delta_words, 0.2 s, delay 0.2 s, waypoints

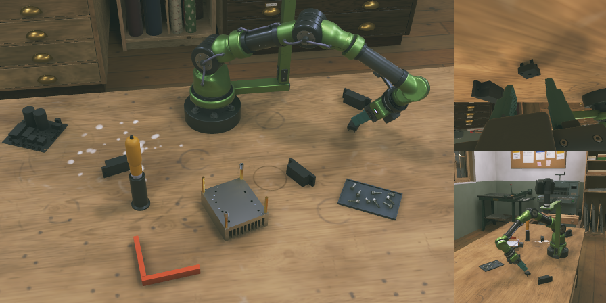R 387 1007 1296, -41 78 48, -74 2 -67, 43. Camera 1070, 0 66 75, 100 0 0

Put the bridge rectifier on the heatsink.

R right 9 down 13 away 2 tipaway 3 ccw 18 tipleft 6
